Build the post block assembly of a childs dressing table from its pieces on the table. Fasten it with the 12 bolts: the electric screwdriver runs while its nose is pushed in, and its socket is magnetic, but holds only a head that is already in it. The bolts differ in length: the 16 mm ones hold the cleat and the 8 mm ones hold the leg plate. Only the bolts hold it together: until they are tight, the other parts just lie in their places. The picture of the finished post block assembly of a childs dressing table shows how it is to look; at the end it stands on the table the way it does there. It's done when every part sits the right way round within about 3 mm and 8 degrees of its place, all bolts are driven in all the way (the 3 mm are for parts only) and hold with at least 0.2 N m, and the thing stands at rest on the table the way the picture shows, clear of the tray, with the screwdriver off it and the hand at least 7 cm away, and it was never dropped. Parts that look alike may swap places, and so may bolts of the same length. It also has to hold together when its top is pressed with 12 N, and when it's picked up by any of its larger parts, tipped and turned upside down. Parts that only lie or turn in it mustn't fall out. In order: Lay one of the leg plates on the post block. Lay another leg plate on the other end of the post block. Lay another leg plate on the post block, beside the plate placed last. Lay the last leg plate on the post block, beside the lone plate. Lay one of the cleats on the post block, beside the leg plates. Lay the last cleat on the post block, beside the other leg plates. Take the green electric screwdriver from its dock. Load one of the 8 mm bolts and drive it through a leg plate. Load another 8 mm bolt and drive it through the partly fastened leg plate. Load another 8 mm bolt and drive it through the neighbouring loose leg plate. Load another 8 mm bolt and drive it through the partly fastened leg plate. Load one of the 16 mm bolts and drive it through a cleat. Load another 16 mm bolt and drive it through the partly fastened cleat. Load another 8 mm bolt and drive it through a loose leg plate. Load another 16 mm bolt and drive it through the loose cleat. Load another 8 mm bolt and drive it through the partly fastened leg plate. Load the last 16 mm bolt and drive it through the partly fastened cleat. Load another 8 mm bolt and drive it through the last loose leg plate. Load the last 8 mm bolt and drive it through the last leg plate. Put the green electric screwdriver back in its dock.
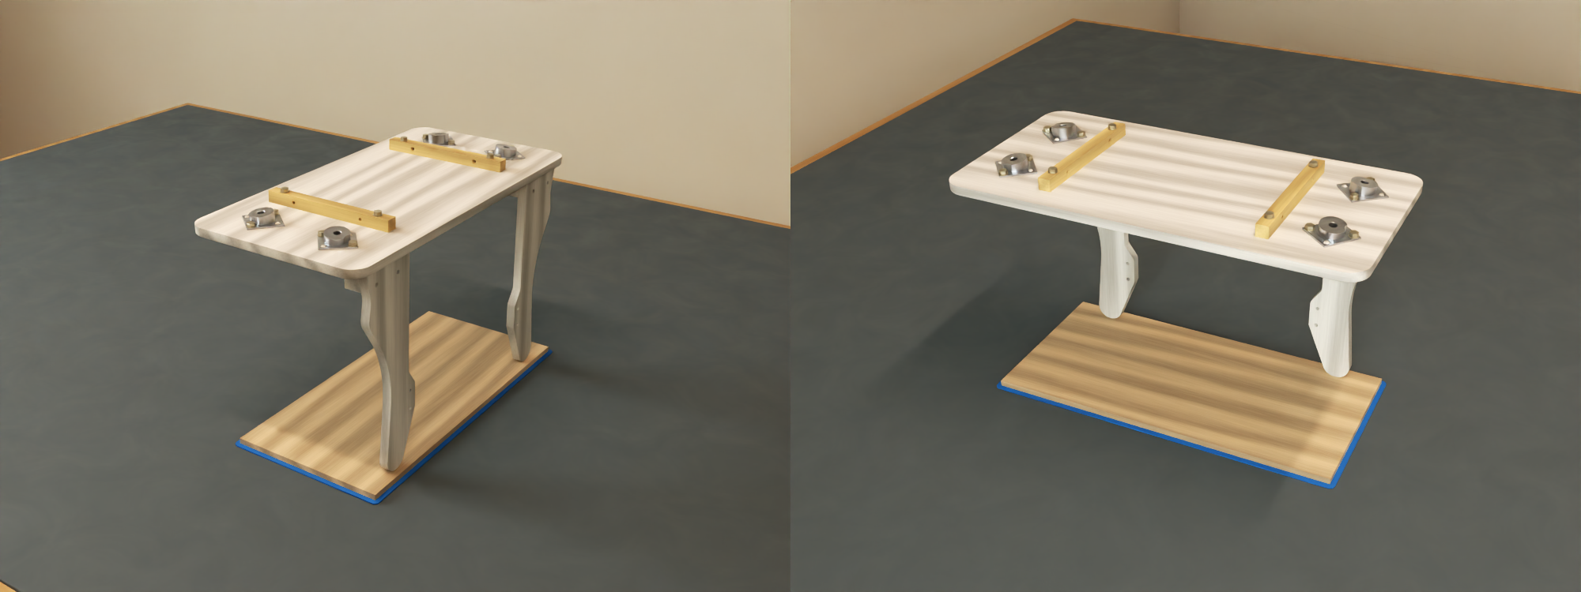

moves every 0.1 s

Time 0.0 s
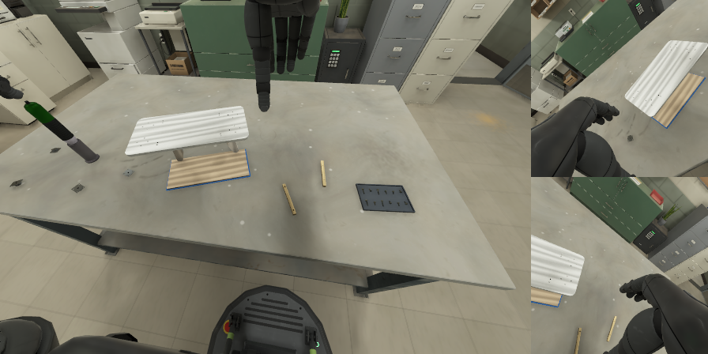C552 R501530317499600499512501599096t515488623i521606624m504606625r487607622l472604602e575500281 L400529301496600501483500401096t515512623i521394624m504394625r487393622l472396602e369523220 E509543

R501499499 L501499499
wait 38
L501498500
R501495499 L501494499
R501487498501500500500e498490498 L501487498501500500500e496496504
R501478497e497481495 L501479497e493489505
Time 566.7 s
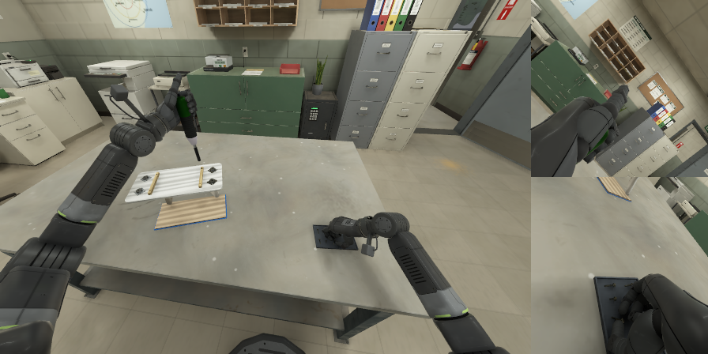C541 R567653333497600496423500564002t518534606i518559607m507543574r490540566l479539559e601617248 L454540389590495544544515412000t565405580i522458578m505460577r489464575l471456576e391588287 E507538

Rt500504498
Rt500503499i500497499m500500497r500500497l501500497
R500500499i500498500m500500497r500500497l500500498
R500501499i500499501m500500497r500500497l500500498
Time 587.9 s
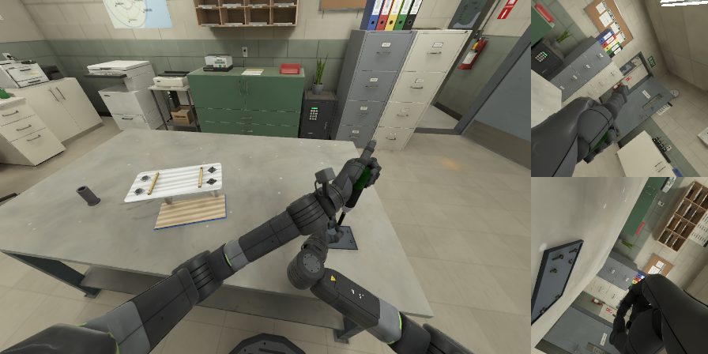C541 R561621329593522528470503595000t518540606i519553607m506543568r490541561l478540555e587622255 L573565328599495491492515401000t565405580i522458578m505461577r489464575l471456576e459613291 E507538

L500501499
Rt499501500 L500500499
L500500499
hold
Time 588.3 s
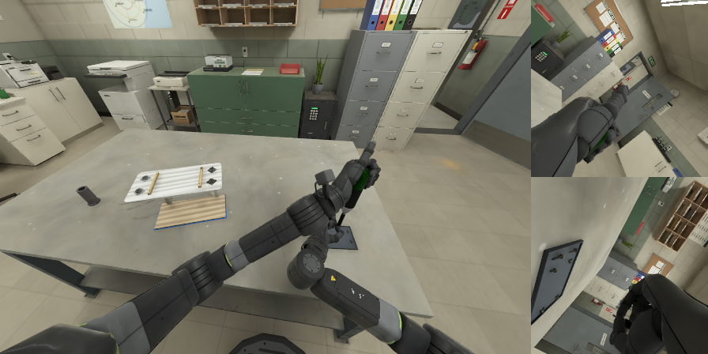C541 R561621329593522528470503595000t518540606i519553607m506543568r490541561l478540555e587622255 L573566329599496491492515401000t565405580i522458578m505461577r489464575l471456576e459613291 E507538

hold
L499498499500498501500e500500500
Ri500499500 L499498499500497501500e501500499
L498499499500497500500e500500500
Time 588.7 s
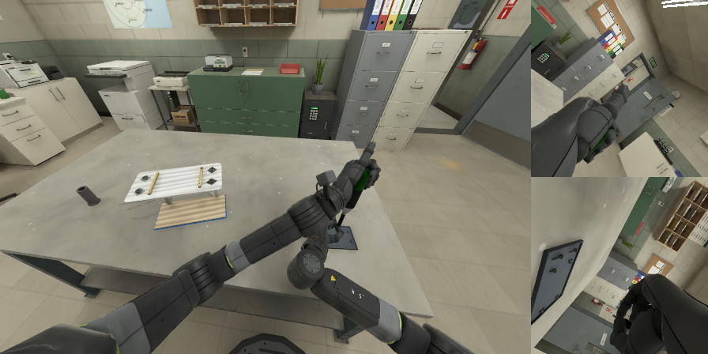C541 R561621329593522528470503595000t518540606i519553607m506543568r490541561l478540555e587622255 L574566329600496493494515401000t565405580i522458578m505461577r489464575l471456576e460614290 E507538

hold
Rt500502499 L498499499500502501500
L498497498500506501500
L499497496500510501500
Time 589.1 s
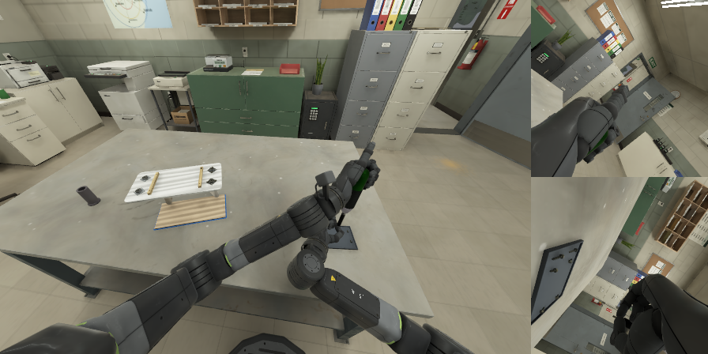C541 R561621329593522528470503595000t517540606i519554608m506543568r490541561l478540555e587622255 L573566328599495491492515401000t565405580i522458578m505461577r489464575l471456576e458612293 E507538

Ri500498499 L499498496500510501500
L499498497500505501500e491490511
L499498499500498500500
L499498500500493500500
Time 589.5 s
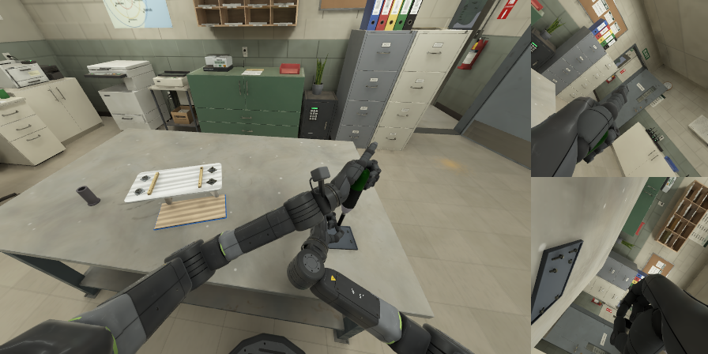C541 R561621329593522528470503595000t517540606i519554608m506543568r490541561l478540555e587622255 L573566327599495484485515402000t565405580i522458578m505461577r489464575l471456576e455609296 E507538

L499498501500492501500e510510489
hold
hold
Rt501501499
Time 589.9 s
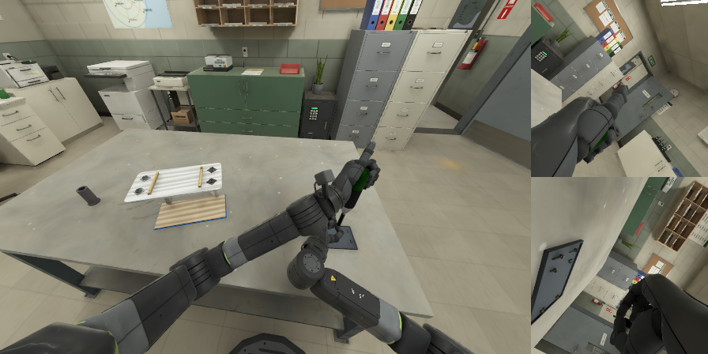C541 R561621329593522528470503595000t518540606i519554608m506543568r490541561l478540555e587622255 L573566328599496491491515401000t565405580i522458578m505461577r489464575l471456576e458612293 E507538

hold
hold
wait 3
L500498500500498500500
L500499501500497500500
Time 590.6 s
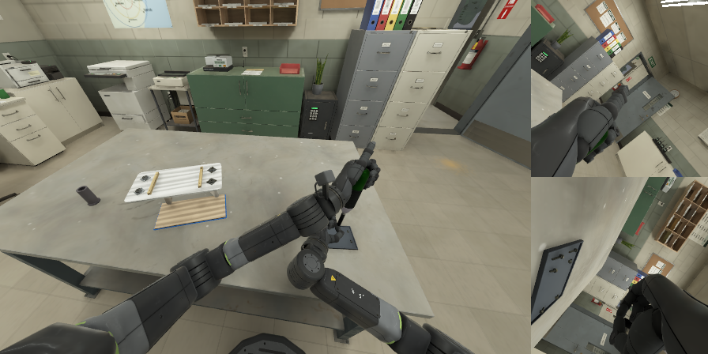C541 R561621329593522528470503595000t518540606i519553608m506543568r490541561l478540555e587622255 L573566329600495492493515401000t565405580i522458578m505461577r489464575l471456576e458612292 E507538

L500499500500496501500e504502496
L499498499500499501500e498497503
L498498496500505500500e486488515
L497498495500510500500
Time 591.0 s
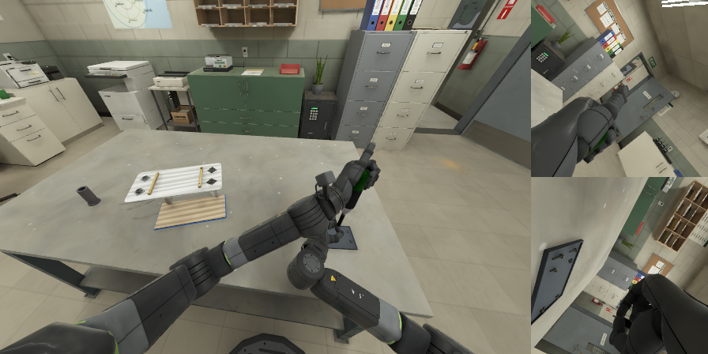C541 R561621329593522528470503595000t518540606i519553608m506543568r490541561l478540555e587622255 L573566328599495490491515402000t565405580i522458578m505461577r489464575l471456576e457612293 E507538

L497498496500510500500
L498498498
L500499500500498501500
Rt499501500 L500498501500492501500
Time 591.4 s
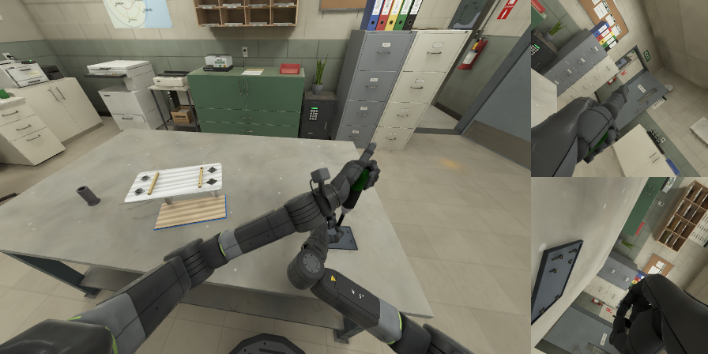C541 R561621329593522528470503595000t518540606i519553608m506543568r490541561l478540555e587622255 L573566328599496486487515402000t565405580i522458578m505461577r489464575l471456576e454608297 E507538

L500496500
L499495500i500500495
hold
hold
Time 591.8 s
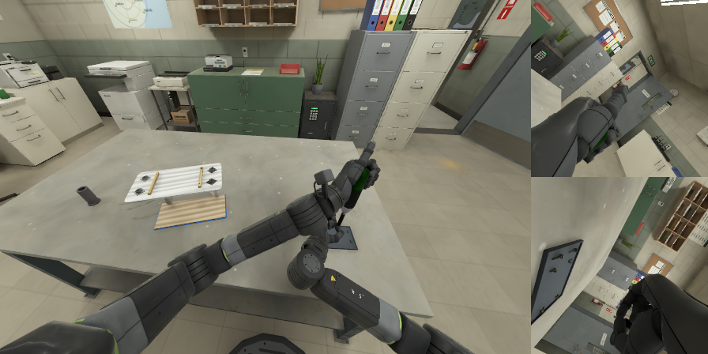C541 R561621329593522528470503595000t517540606i519553608m506543568r490541561l478540555e587622255 L573566329599495490491515402000t565405580i522458577m505461577r489464575l471456576e456610295 E507538

L499497499
Rt501501500
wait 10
Ri500499499
Rt500501500i500499500
Rt500499500i500501500
Rt500498500i500502500
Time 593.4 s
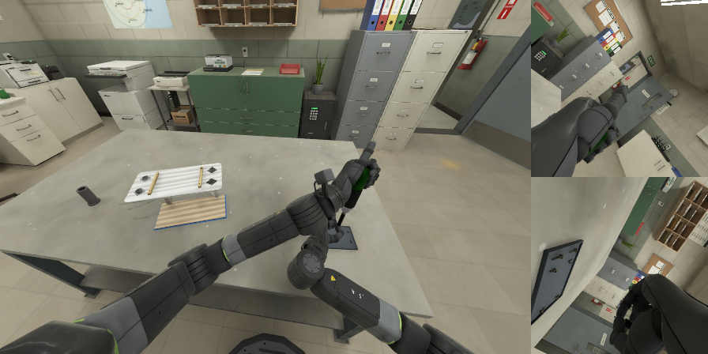C541 R561621329593522528470503595000t518540606i519554608m506543568r490541561l478540555e587622255 L573565328599495490491515402000t565405580i522458577m505461577r489464575l471456576e457610295 E507538

R499499499t500497500i500503500
Rt500495500i499506500m500500501r500500501l500500501
Rm500500502r500500502l500500502
Rm500500502
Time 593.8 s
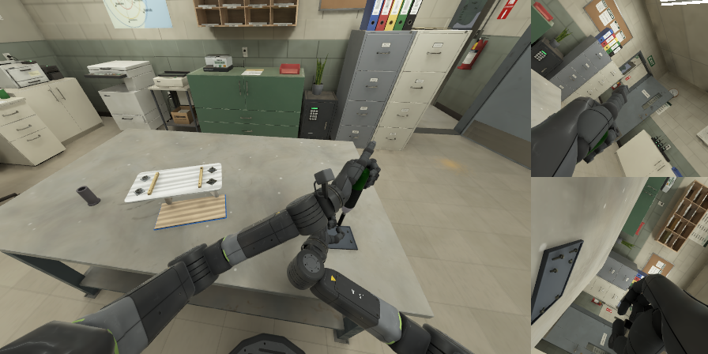C541 R561621329593522528470503595001t518535606i518559608m506543570r490541562l478540556e587622255 L573565328599495490491515402000t565405580i522458577m505461577r489464575l471456576e457610295 E507538

Rm500500502r500500502l500500502
Rt500499500m500500502r500500502
Rm500500502l500500502 L499497499
Rm500500502r500499502 L499496499
R497498499t500495501i500505500m500500502 L499491500
